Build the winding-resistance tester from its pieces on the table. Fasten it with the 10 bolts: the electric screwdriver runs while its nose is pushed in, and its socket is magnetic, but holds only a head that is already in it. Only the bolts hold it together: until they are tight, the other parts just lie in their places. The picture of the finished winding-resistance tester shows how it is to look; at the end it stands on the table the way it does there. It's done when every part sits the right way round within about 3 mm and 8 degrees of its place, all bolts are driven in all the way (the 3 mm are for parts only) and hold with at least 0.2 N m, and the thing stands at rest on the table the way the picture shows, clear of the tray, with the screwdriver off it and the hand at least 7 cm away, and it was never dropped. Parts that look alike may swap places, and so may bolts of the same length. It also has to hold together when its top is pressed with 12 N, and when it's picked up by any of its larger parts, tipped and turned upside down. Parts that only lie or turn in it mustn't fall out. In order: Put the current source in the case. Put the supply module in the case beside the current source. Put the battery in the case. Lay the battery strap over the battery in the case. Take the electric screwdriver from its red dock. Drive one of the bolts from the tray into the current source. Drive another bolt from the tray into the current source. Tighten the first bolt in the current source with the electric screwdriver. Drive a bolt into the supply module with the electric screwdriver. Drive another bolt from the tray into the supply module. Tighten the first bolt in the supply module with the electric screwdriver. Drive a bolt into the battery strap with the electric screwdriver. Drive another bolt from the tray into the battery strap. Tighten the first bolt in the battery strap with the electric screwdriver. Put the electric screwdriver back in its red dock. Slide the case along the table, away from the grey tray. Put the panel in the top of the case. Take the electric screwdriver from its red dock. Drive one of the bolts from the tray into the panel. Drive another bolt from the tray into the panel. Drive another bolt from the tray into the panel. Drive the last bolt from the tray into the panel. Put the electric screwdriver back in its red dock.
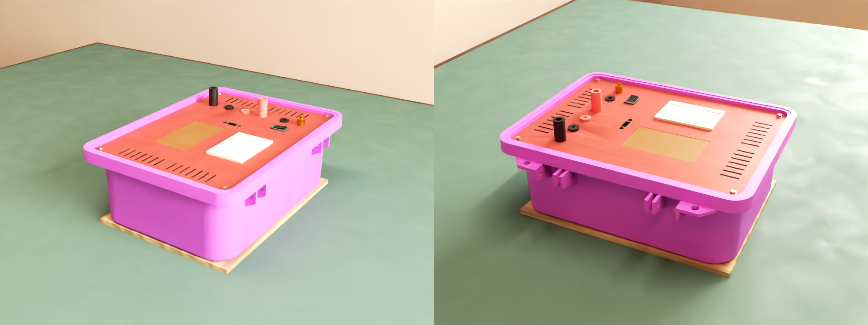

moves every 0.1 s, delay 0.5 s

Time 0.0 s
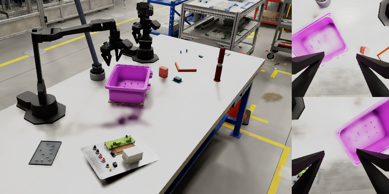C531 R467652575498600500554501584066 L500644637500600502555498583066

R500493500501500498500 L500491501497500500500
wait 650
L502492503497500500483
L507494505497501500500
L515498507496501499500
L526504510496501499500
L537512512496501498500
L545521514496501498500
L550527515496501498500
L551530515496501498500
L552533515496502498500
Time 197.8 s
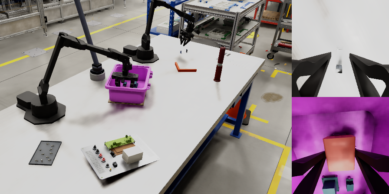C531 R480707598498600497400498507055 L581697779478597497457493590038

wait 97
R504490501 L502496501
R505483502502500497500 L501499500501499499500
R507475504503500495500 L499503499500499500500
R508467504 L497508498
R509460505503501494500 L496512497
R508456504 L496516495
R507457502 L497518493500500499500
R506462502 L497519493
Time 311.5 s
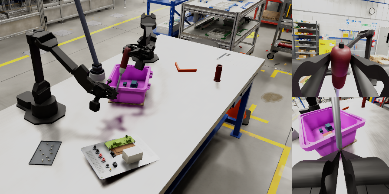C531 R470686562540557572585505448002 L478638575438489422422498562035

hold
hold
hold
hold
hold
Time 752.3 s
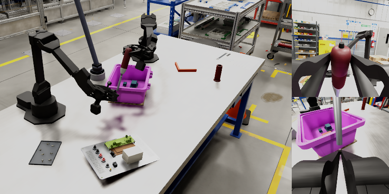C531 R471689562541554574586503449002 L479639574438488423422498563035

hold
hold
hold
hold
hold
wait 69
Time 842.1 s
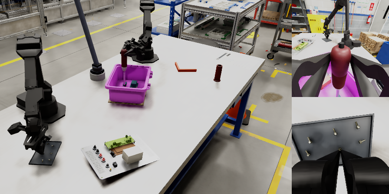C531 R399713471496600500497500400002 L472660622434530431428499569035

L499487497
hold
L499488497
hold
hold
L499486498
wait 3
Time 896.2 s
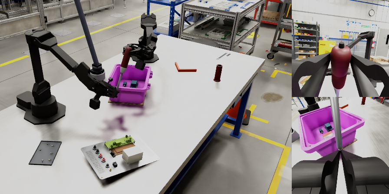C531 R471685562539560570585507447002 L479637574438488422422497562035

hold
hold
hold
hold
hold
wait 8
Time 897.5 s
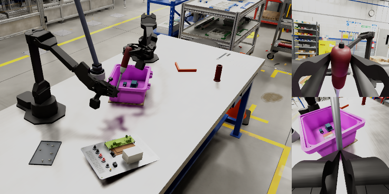C531 R471685562538560570585507447002 L479637574438488422422497563035

hold
hold
hold
hold
hold
hold
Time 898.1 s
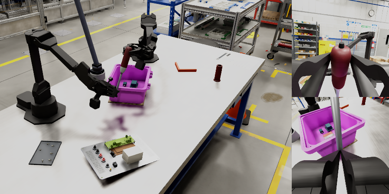C531 R471685562538560570585507447002 L479637574438488422422497563035

R506482505501500495516
R504489502500500497500
R503493501500500498500
hold
hold
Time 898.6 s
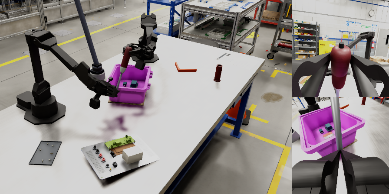C531 R471685562539560570585507447002 L479637574438488422422497563035

hold
hold
hold
hold
hold
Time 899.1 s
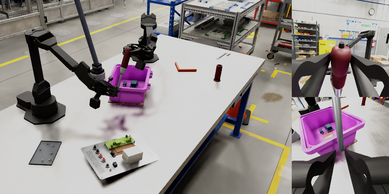C531 R471685563539560570585507447018 L479638574438489422422498562035

hold
hold
hold
hold
hold
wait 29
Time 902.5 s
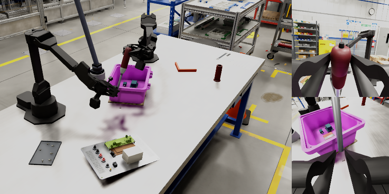C531 R471685563539560570585507447018 L479638574438489422422498563035

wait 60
R503492498 L498475505
R503487495500501497500 L498471505494500501500
R502483490 L498470506
R500479484 L499469506
R498481482497500497500 L501465510
R498489483495498499500 L505457516493500502500
R501503491490493502500 L512452525
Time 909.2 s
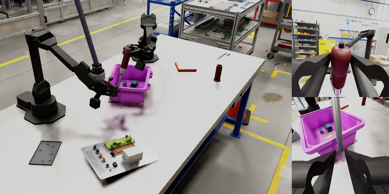C531 R471685563539560570585507447018 L479638574438489422422498563035

R506516501486488503500 L519446536492500501500
R512531511481483504500 L526445544
R516541520478479504500 L530450549
R519545522477479502500 L526456546493500501500
R520544522479480501500 L519461539
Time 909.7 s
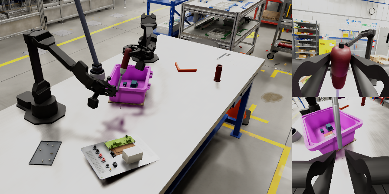C531 R469683559538561570585507448018 L479639575438490422422498562035

R519538519482484499500 L511464530
R516530516487487498500
R511521512492492498500
R505514509496495498500
R503507506 L500467510493500500500
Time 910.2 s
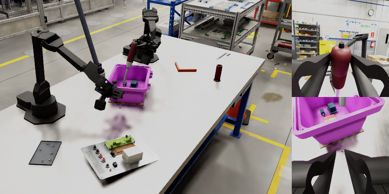C531 R471696562518579559594505466018 L487634586438489422422498563035

hold
R501499503500499499500
hold
hold
hold
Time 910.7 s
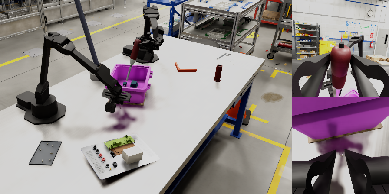C531 R475709567507588547598502481018 L490633591438489423422497563035

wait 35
R502496502
hold
hold
hold
hold
hold
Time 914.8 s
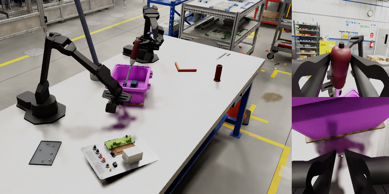C531 R475711568507588547598502482018 L490633591438489423422498563035

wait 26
R503498501 L500467508
R503501500 L500468507
R504504498 L499469506494500501500
R506506497 L499470504
R506506497 L499471504
hold
hold
hold
hold
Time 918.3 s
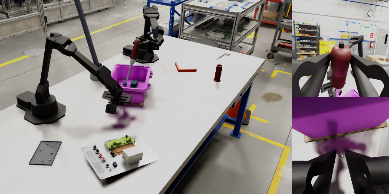C531 R475712568506588547598502483018 L490633592438489423422498563035

hold
hold
hold
R506498498500501498483
hold
R505498498
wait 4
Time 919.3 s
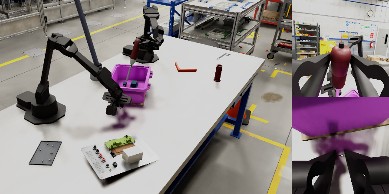C531 R475714568506588547598502483016 L490633592438489423422498563035

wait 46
R505494498500500498500
R507488499500500497500
R509483497499499495500
R509480493499496494500
R508480486498492493500
R505484478497486493500
R503488472496480493500
R503488469494475492500
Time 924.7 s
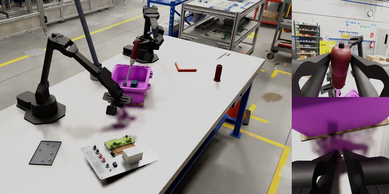C531 R475714567507588547598502482012 L490633591438489423422498563035

R503490470493471491500
R502492473492468490500
R502493478491464489500
R503494483491461489500
R504494486491459489500
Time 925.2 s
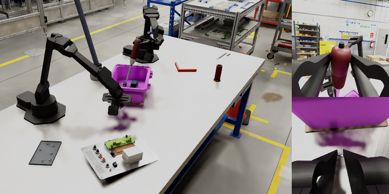C531 R474712563503589545600498496012 L490633591438489423422498563035

R504495488491458490500
R505493490491458490500
R507489490490459489500
R507488491490459488500
R504490493490459488500
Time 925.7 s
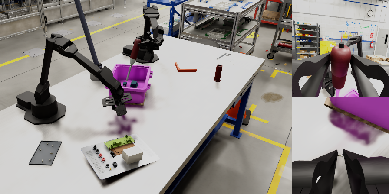C531 R473711553495594535590489541012 L490633591438489423422498563035

R503491495491458488500
R501493497491458488500
R502493498491459489500
R504492498491462490500
R505491499493468492500
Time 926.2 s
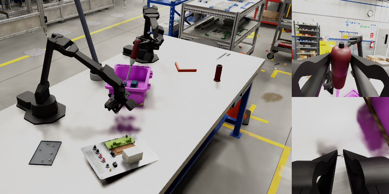C531 R472711548489598519552490585012 L490633591438489423422498563035

R504491499494476493500
R504491500496484495500
hold
R504491501499495496500
hold
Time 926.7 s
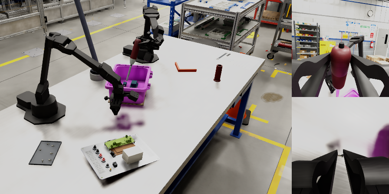C531 R472711546495600502497498600012 L490633591438489423422498563035

hold
hold
hold
hold
hold
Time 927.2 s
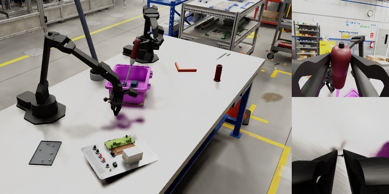C531 R472712546498600496476503597012 L490633591438489423422498563035

R503492501
R502496501
R501499501
R501502501
R502501500
R502500500
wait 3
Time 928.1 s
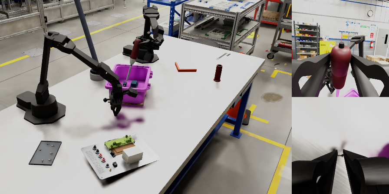C531 R472712546499600496475504597012 L490633591438489423422498563035

hold
hold
hold
R501498500500500499514
R501498500500500499507
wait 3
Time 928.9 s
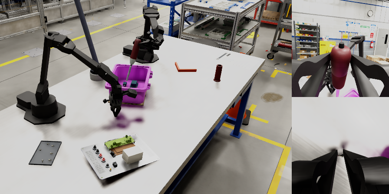C531 R472714546500600496475504597012 L490633591438489423422498563035

hold
hold
hold
hold
hold
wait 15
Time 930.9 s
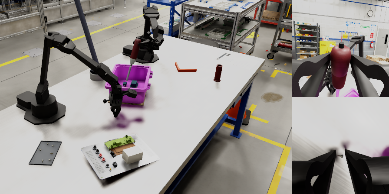C531 R472714546500600496475504597019 L490632591438488423422498563035

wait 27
R503496501
R506490501500500497500
R510483501500500495500
R511479501500503495500
R511476501500508494491
R511477499500516494500
R510479497500524494500
R509485497500531495500
R508490496500536496500
R508492496501538497500
R508493496501539497500
R508494496501540497500
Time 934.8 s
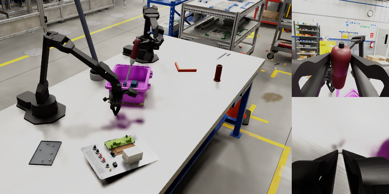C531 R472711546501600496485504599009 L490632591438488423422498563035

R507495497500541497500
R507494497500541496500
R507494497500540496500
R508494497500540496500
R508494497500540497500
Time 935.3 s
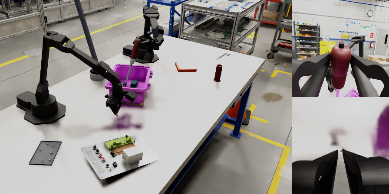C531 R473710545500600496535504594009 L490632591438488423422498563035

R508494497500538497500
R508494497501534497500
R508494497500527497500
R507494497500520497500
R507494498500512497500
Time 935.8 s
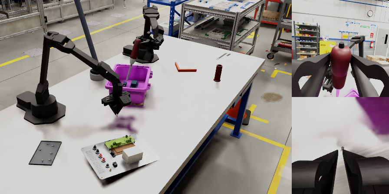C531 R473710544499600496580503560009 L490632591438488423422498563035

hold
hold
hold
hold
hold
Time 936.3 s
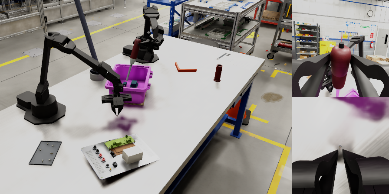C531 R474710544498600496597503523009 L490632591438488423422498563035

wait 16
R506495498
R505499499
R503503499 L498473505
R501506499
R499508500 L499472505
R499507500
R499505500 L499471505
hold
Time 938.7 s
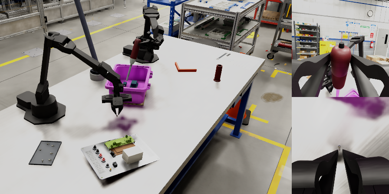C531 R474711544499600496598502521009 L490632591438488423422498563035

hold
hold
hold
hold
hold
